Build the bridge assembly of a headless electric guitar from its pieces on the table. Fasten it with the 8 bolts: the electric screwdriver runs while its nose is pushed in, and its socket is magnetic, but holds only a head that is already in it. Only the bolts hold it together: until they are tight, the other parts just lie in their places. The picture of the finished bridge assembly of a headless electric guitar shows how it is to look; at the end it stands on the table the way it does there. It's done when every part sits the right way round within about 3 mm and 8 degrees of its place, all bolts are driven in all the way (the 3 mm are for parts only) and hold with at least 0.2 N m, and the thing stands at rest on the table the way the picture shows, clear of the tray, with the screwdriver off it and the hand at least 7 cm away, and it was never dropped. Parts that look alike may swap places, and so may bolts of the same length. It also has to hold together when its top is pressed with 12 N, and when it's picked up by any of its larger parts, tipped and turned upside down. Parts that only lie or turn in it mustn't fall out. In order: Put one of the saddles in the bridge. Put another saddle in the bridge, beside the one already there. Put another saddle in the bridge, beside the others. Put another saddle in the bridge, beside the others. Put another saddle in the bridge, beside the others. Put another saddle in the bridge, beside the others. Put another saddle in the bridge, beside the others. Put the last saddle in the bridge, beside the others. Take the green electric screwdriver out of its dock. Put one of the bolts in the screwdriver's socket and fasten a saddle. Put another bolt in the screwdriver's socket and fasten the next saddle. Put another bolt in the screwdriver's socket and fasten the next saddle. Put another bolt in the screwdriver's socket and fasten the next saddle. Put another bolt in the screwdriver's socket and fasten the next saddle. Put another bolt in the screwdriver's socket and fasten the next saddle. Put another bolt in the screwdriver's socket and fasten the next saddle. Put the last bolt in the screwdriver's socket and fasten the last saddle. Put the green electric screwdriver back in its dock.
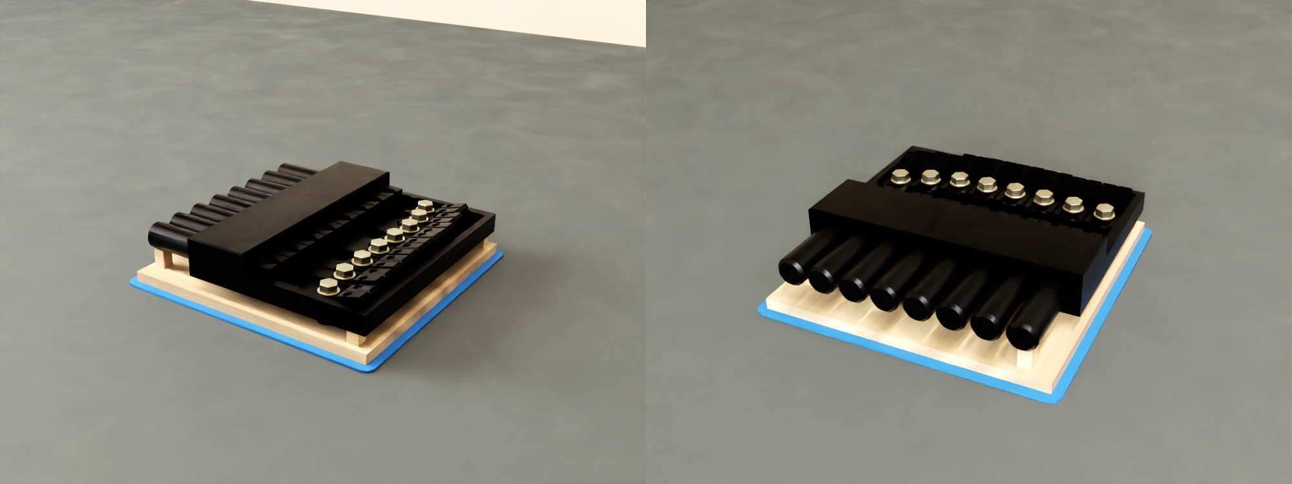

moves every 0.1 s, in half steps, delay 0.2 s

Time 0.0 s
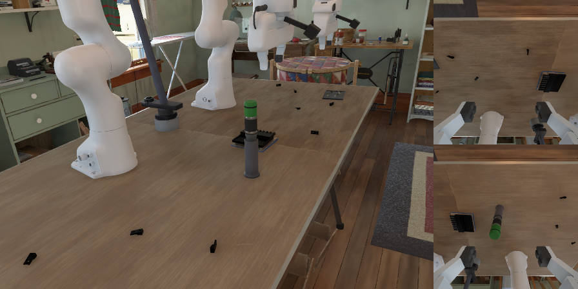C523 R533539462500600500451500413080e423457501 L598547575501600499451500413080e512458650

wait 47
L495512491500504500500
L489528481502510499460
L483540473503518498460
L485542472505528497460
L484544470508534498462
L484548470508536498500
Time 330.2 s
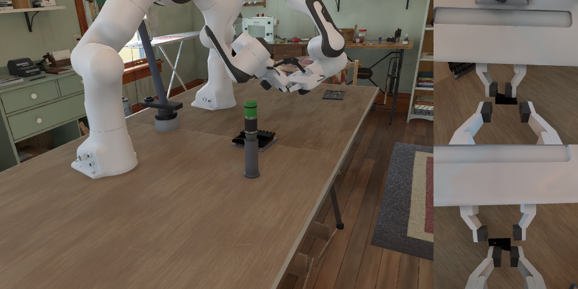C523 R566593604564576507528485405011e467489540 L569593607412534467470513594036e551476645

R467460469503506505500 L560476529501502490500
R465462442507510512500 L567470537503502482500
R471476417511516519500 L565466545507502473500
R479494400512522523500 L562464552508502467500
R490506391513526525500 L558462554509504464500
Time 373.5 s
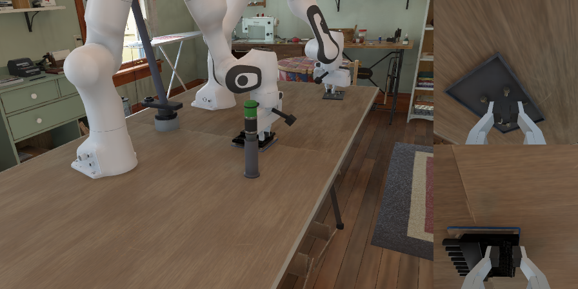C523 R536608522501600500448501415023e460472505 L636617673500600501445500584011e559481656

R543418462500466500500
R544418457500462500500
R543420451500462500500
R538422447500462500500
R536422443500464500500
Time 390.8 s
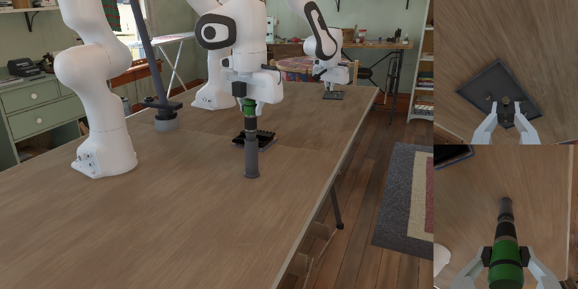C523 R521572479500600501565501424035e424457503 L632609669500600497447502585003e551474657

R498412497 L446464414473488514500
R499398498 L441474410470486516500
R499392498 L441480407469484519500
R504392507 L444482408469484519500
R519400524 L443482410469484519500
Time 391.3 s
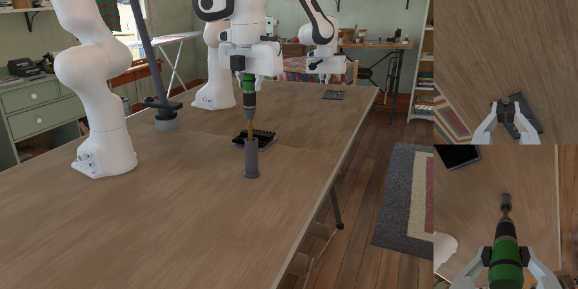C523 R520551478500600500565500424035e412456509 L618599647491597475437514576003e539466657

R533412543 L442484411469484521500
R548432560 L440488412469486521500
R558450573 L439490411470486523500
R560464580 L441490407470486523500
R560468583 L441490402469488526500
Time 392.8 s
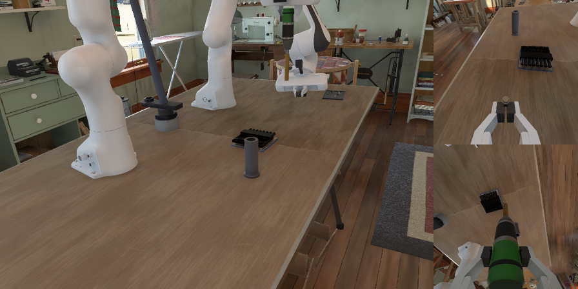C523 R558520537499600500565500424035e443462508 L573591574467535413407505537003e541469646

R533534590 L478498452491498508500
R528544574 L486500469496498505500
R517554551 L493500485
R508556528 L498502497498500501500
R502548511 L500500500
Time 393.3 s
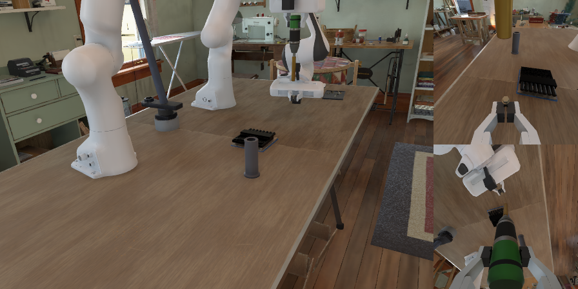C523 R567529559499600500565500424035e457470511 L567591562466524409406500535003e543471642

R501532502
R500512500
R499502498
hold
hold
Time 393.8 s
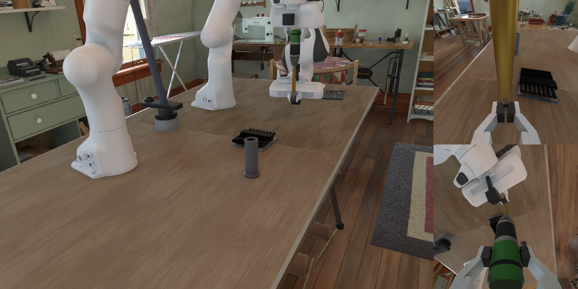C523 R567538562500600500565500424035e459471512 L567591561466523409406500535003e544471642

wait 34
R500500500
R498504501
R499508503
R499508503 L500498500
R500506500
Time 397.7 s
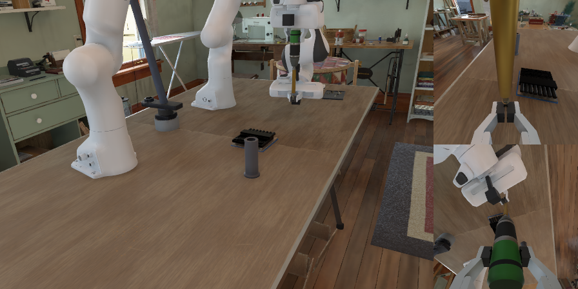C523 R567539562500600500565500424035e459471512 L567591561466524409406500535003e544471642

R500504500
R500504500
R500504500
R500504500500506500500
R499504498500520500500
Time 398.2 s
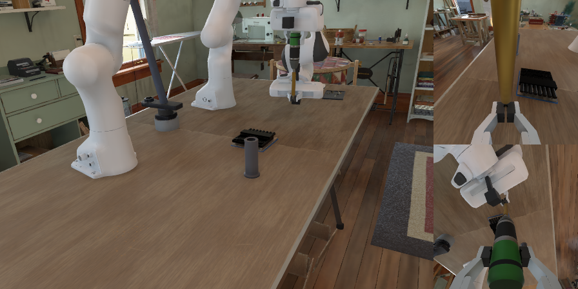C523 R567541562500600500565500424035e459472512 L567591561466524409406500535003e543471642

R499502498500532500500
R500502500500536500500
R500502500498536501500
R500502500500536500500
R500502500500536500500
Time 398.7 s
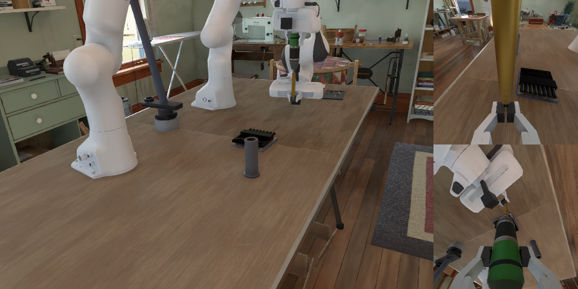C523 R567541562500600501545500411035e459471512 L567591561466524409406500535003e544471642

R500502500500536500500
R500498500500536500500
R502498499500536500500
R500498500500536500500
R500498500500536500500
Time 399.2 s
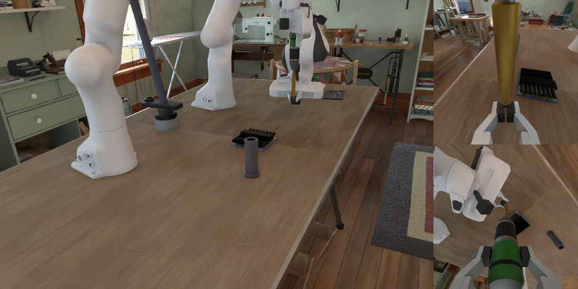C523 R567542562500600501512501401035e459471513 L567591561466524409406500535002e543471642

R500498500500536500500
R500498500500536500500
R500498500500536500500
R499498498500536500500
R500498500500530500500
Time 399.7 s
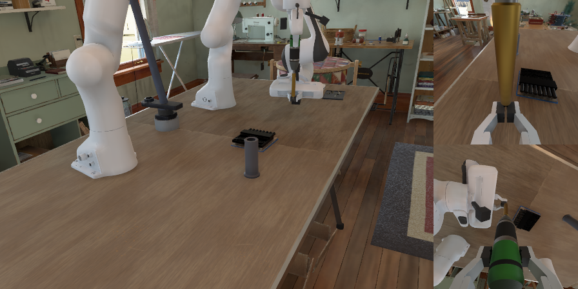C523 R567542562500600500478500403035e458471514 L567590561466523409406500535003e544471642

R500500500
R500500500500498500500
R500500500500490500500
R500500500500492500500
R500500500500498500500
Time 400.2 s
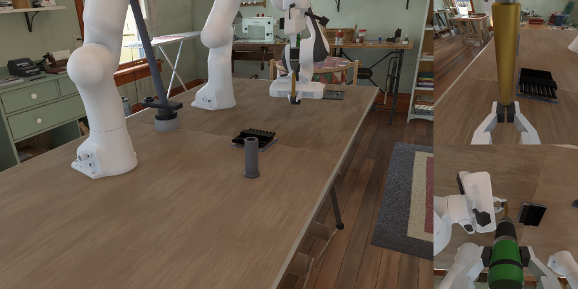C523 R567542562500600500464501407035e458471514 L567591561466524409406500535003e544471642

R500500500500504500500
hold
hold
hold
hold
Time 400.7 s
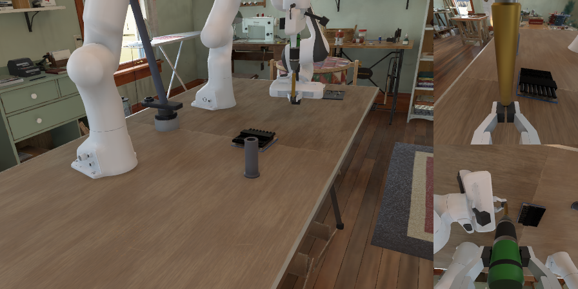C523 R567542562500600500464500407035e458471514 L567591561466524409406500535003e544471642

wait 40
L500500500500500500514
L500500500500500500508
hold
hold
L502500508
L511502526
R492496495 L522502548502500499500
R476498487 L529502567503500498500
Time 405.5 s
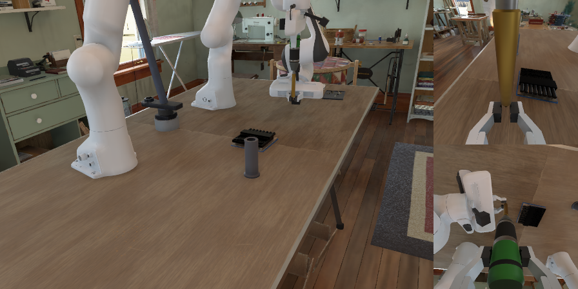C523 R567542562500600500464500407035e458471514 L567591563466524409406500535011e544471643

R453498477 L537500580509500495500
R430500470 L547498589514502492500
R413502464 L554496589519502489500
R405506459 L556496588522502487500
R405510455 L556498585526504482500
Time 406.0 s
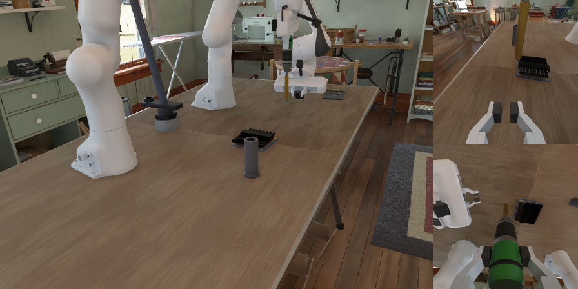C523 R555543556501600501464501407035e444463512 L577591582467532411407502536011e541468650

R406514456 L561502585530506480500
R405520459 L565504585534506479500
R406528461 L566506586534506479500
R412538462 L566506586534506479500
R424552467 L563508586534506479500
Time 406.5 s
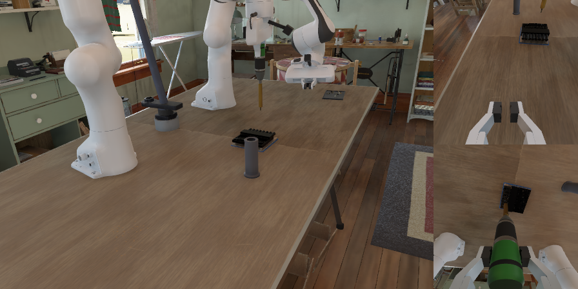C523 R530547545501600501464501407035e419457511 L593591606471559424409507541011e536465655

R443558476 L564508583536506478500
R467558487 L565510585537506480500
R485550495 L565512585535506481500
R495538496 L565514585535508481500
R498524497 L564516583535508481500
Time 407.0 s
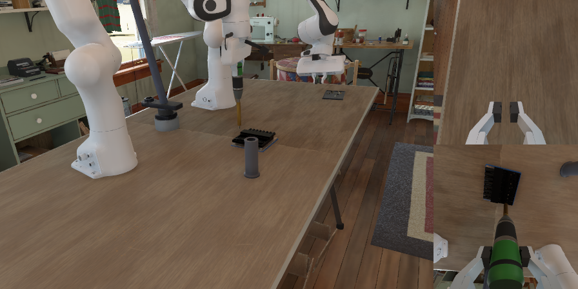C523 R515562539500600501464501407035e413456511 L610593629480583448413509549011e537465657

R499510498 L566522582536508483500
R500502500 L569528582536508483500
L569530580535510484500
L568532578533508485500
L562542575528506488500
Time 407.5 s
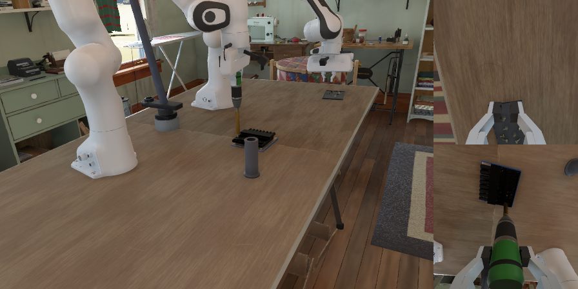C523 R514567538500600500464500407035e415456511 L629599653492598481419505559011e546470656

L554552566522506489500
L540558551518504491500
L527558533512502493500
L515554514507502496500
L508544505
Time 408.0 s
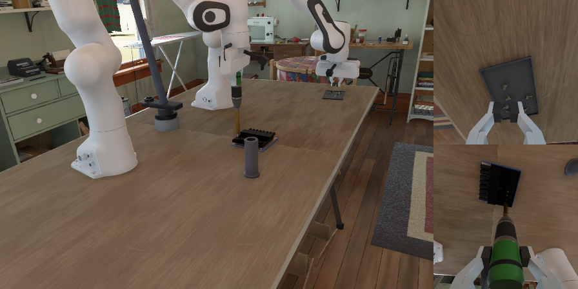C523 R514567538500600500464500407035e415456511 L641610668498600498422500563011e558481655

hold
L500506500501500497500
hold
L499502498
hold
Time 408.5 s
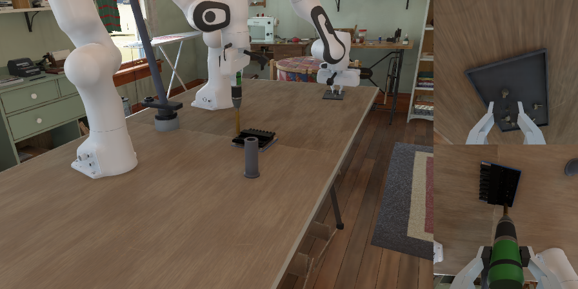C523 R514567538500600500464500407035e415456511 L642617669500600500423500563011e562484655

hold
hold
hold
hold
hold
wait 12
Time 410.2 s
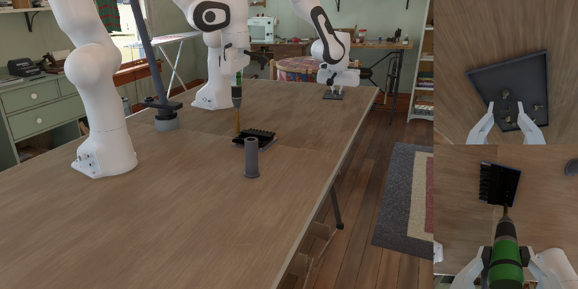C523 R514567538500600500464500407035e415456511 L642617669500600500423500563011e562484655

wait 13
R500500500
R500504500
R500506500
R500504500
R500502500
R500502500
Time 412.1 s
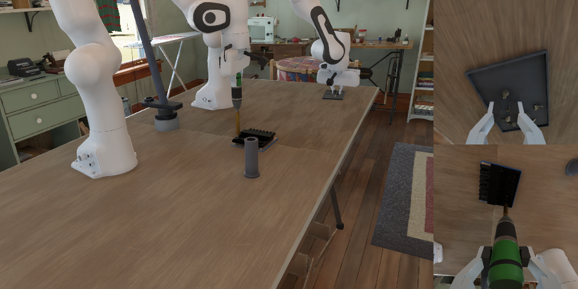C523 R514568538500600500464500407035e416456511 L642617669500600500423500563011e562484655

hold
hold
R500498500
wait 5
R500500500
R500502500
R500502500
